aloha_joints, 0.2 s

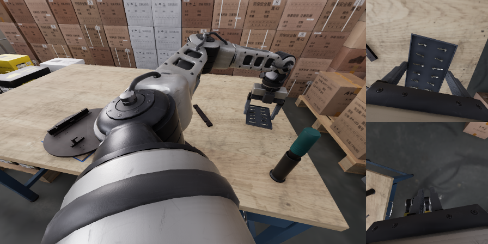R joints 130 41 -113 95 -68 85 45, 476 -191 293, 18 2 -98, 8 -100 0, 16. L joints 99 60 -111 65 -80 81 59, 498 473 91, -1 0 -100, 82 -57 -1, 96. Torso joints 333. Base. Head 75 40. Camera 63 83 456, 20 74 -64, 97 -26 0
[1.735, 1.045, -1.942, 1.140, -1.400, 1.408, 1.030, 0.87, 2.271, 0.708, -1.965, 1.660, -1.179, 1.489, 0.780, 0.15, 0.333, 0.000, 0.000, 0.000, 1.310, 0.698]

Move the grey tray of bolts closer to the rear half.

[1.790, 1.099, -1.935, 1.249, -1.420, 1.454, 1.087, 0.79, 2.272, 0.711, -1.966, 1.664, -1.180, 1.488, 0.781, 0.15, 0.333, 0.000, 0.000, 0.000, 1.310, 0.698]
